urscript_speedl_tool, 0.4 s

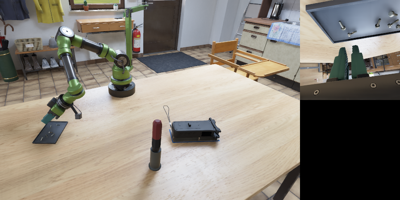R -464 543 704, -73 68 -6, 7 -1 -100, 12. Camera 584, 2 52 86, 100 -3 0

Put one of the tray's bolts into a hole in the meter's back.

speedl(in_tool([-0.001, 0.007, 0.000, -0.80, -0.10, -0.87]), a=5)
rq_move(222)
